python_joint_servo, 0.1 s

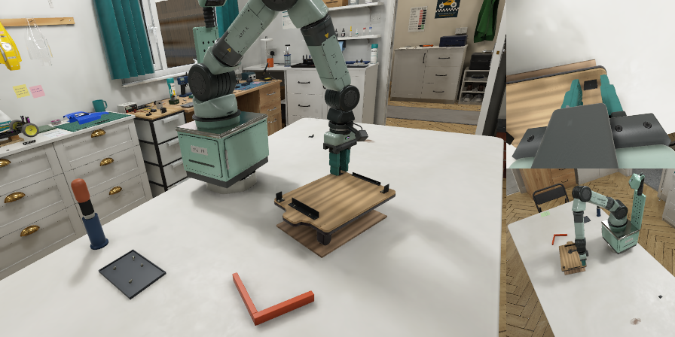R joints 6 46 26 121 -49 24 -102, 391 76 103, 0 0 -100, 32 95 0, 32. Camera 717 -763 517, -57 71 -41, 80 59 -8
arm.servo_j([0.101, 0.800, 0.447, 2.104, -0.857, 0.425, -1.783])
arm.gripper.move(0.032)

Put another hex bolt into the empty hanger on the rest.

arm.servo_j([0.111, 0.789, 0.461, 2.106, -0.848, 0.436, -1.792])
